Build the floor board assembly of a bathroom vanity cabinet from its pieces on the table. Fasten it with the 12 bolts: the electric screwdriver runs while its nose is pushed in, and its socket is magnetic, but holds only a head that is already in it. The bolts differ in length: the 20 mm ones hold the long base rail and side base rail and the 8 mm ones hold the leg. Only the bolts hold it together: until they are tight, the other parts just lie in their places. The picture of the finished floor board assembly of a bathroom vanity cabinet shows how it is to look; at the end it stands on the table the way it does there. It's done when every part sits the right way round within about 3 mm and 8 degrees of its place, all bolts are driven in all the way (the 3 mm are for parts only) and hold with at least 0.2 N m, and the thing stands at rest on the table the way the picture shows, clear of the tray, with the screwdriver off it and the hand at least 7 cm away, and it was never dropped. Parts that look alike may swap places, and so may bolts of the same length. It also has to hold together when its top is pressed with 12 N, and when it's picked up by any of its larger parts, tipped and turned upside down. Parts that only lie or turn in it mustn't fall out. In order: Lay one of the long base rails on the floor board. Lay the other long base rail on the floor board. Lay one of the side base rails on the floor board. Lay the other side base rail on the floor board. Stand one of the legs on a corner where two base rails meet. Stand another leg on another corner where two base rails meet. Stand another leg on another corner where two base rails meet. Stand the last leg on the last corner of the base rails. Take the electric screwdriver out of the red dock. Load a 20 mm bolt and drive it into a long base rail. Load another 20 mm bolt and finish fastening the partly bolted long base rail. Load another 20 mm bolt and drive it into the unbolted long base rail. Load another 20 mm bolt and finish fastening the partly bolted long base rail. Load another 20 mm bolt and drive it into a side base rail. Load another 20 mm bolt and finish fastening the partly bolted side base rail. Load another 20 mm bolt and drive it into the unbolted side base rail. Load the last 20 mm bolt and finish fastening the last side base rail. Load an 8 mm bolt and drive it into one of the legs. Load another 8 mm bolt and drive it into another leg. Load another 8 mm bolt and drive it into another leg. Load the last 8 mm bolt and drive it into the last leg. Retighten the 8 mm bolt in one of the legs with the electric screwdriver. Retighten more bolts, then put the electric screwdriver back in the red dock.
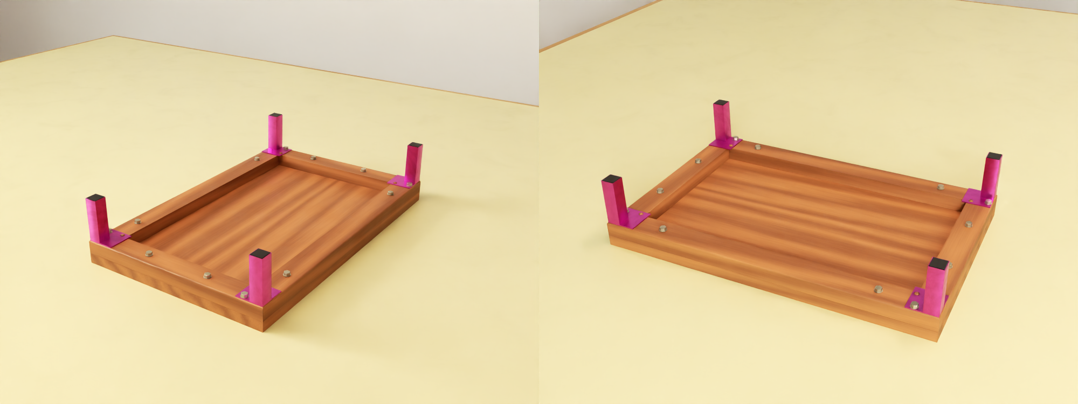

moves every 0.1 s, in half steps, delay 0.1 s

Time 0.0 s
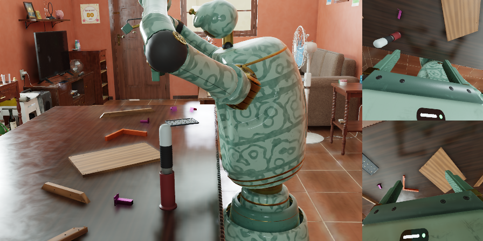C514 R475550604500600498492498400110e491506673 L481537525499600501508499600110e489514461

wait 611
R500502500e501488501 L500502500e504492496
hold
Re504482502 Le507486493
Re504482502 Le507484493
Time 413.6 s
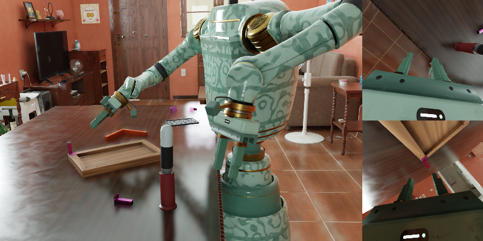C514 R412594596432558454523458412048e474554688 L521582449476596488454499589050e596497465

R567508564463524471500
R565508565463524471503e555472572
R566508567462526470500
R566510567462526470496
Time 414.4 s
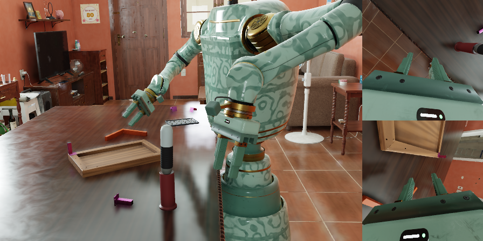C514 R441597625439558446466419451045e500540718 L521582449476596488454499589050e596497465

R530504530482512486500
R528504528484510488503
R528504531482510486500
R538504538479514484495
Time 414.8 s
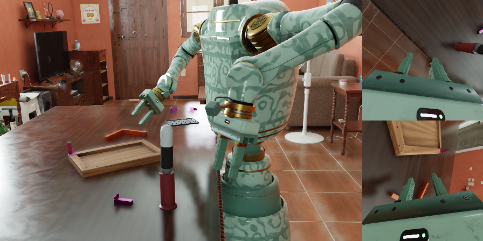C514 R449598632440557443452418468048e507533723 L521582449476596488454499589050e596497465

R545506546477518481500e603502512
R552506550474520478500
R561506555470522476500e620488498
R560506551470522476500
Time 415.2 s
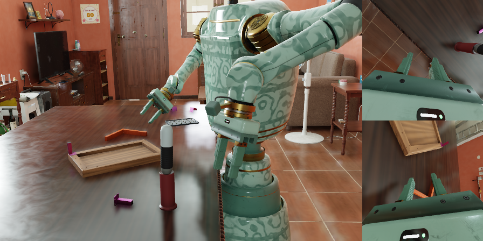C514 R459599641441555441438422490043e527532725 L521582449476596488454499589050e596497465

R534502528482514486500
R510502508e523502495
hold
Re509506498
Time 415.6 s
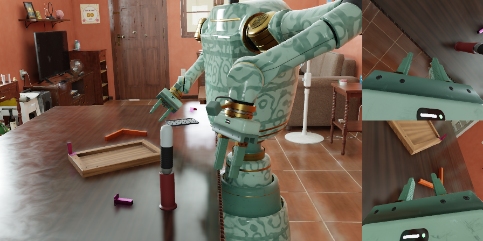C514 R467599648441553439430429507043e542529724 L521582449476596488454499589050e596496465

hold
Re509506498
Re510506496
Re512508495
